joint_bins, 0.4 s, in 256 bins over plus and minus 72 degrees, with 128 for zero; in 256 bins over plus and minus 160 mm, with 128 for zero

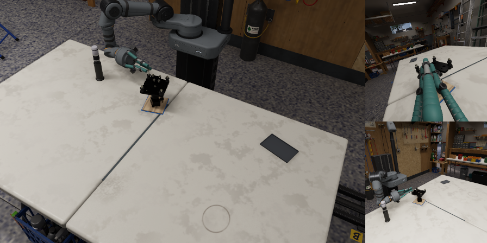R joints 71 -37 68 115 34 120 108, 456 -41 176, 32 94 14, 81 -34 47, 14. Torso joints 676. Base. Camera 1547 648 1098, -65 -29 -71, -44 90 4

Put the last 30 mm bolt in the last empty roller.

128 128 129 127 128 128 128 0 128 128 128 128
